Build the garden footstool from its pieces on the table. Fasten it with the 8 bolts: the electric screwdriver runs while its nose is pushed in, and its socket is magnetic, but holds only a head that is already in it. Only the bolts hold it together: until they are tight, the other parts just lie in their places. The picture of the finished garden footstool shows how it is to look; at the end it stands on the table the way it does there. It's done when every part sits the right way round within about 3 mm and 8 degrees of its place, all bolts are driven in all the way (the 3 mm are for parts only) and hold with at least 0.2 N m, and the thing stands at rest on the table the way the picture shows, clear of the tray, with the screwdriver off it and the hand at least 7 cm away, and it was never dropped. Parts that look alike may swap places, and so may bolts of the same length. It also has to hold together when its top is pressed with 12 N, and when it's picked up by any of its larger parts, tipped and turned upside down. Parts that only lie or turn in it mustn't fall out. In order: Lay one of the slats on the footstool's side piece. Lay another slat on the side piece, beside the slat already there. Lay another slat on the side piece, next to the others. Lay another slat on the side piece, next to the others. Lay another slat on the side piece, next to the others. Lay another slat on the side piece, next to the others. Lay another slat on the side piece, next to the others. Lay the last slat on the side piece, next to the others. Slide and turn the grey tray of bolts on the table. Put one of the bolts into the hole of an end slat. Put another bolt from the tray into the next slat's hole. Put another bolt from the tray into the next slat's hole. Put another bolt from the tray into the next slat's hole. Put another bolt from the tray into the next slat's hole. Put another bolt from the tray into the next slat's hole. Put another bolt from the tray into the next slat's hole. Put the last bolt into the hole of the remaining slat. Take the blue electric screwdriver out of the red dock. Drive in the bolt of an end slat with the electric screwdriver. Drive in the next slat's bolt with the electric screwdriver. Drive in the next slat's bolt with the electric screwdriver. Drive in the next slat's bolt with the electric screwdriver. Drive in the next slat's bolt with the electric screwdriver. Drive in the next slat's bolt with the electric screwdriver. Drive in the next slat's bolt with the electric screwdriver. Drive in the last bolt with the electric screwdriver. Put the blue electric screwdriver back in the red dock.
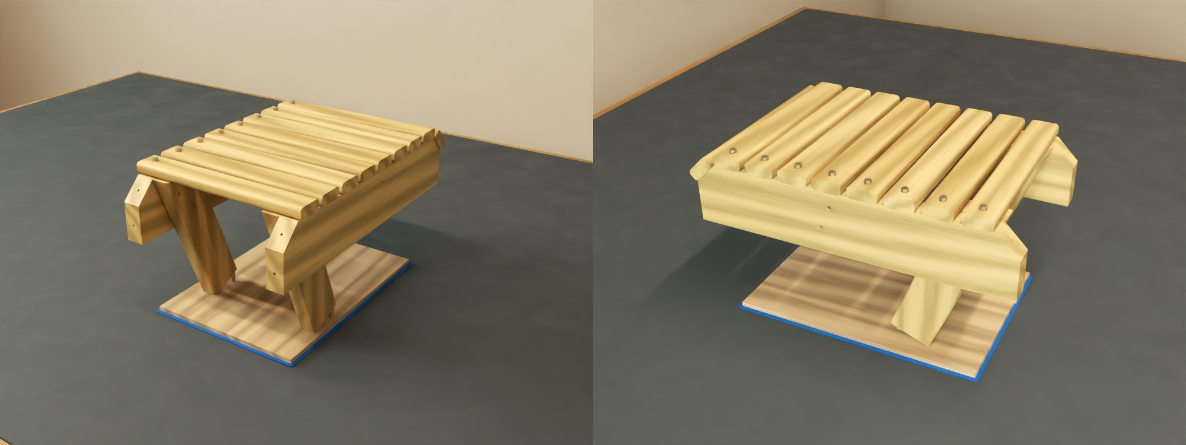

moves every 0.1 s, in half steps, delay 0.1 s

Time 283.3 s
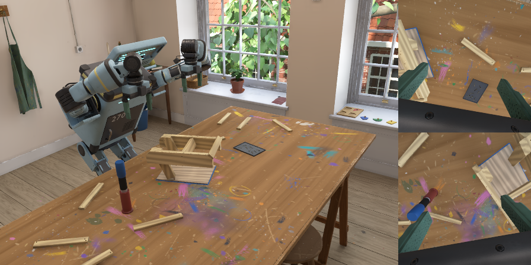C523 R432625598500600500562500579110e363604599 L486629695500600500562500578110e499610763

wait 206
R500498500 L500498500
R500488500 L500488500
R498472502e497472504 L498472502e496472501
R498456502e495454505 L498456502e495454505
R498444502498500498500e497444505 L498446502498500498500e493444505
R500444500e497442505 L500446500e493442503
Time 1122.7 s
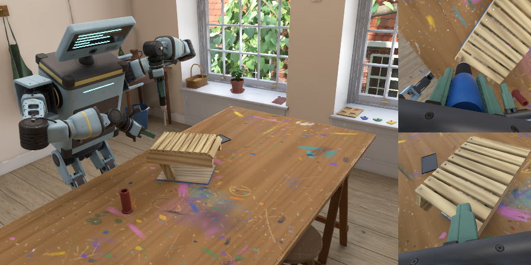C523 R442658613569560540550499414000e349617538 L452622651510599502512500401036e478585718

Re498494502
R496512501 L500506502e502510498
Re500494502
Le502508498
Re497488504
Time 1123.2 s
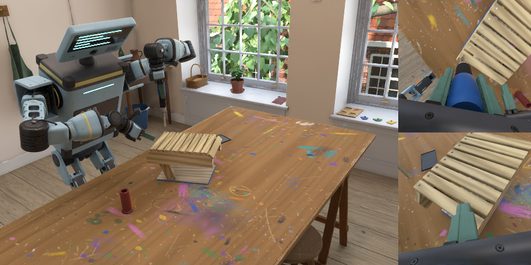C523 R442657613570559540551499414000e349616538 L452621651511599501512500401036e478584719

Le505512497
hold
hold
hold
hold
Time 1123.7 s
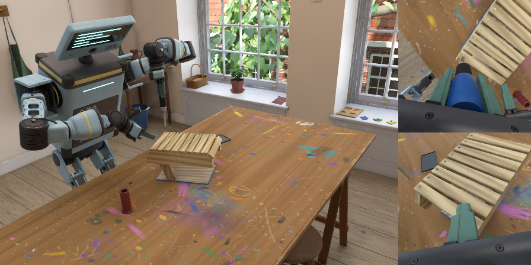C523 R442659613569560540550500414000e349616538 L452623651510599502512501401036e478585718

hold
hold
B502496500
B504489500
B507481500
B510475500
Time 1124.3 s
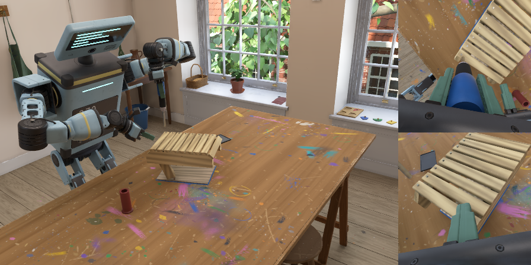C523 R440659608569560540550499414000e347616534 L450623645510599501512500401036e477586714

B512471500
B512470500
B511470500
B510474500
B508481500
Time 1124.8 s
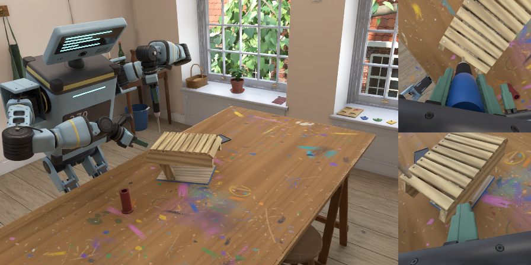C523 R435659592569560540550500414000e342616518 L445623630510599502512501401036e472585697

B505488500
hold
hold
hold
hold
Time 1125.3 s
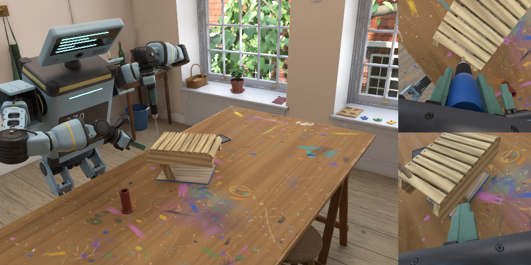C523 R435659590569560540550500414000e341616515 L445623627510599502512500401036e471585695

hold
hold
hold
hold
hold
